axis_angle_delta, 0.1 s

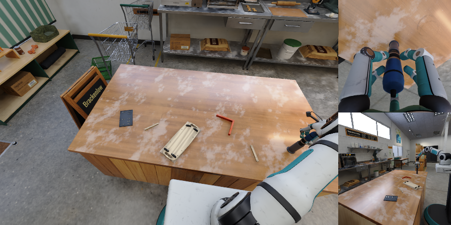R 529 -526 156, 0 0 -100, -32 -95 0, 49, tips 0 -34 146, 31 -10 145, 19 25 145, -19 25 144, -30 -10 145. Base. Camera 17 195 900, 61 9 -78, 15 -99 0

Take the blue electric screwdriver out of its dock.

position: 0.1 0.0 -0.9; rotation: -0.78 -0.62 0.07 0.1; gripper: 6.1; thumb: 0.0 -0.4 0.1; index: 0.8 -0.3 0.2; middle: 0.4 0.6 0.2; ring: -0.4 0.6 0.2; little: -0.6 -0.2 0.2
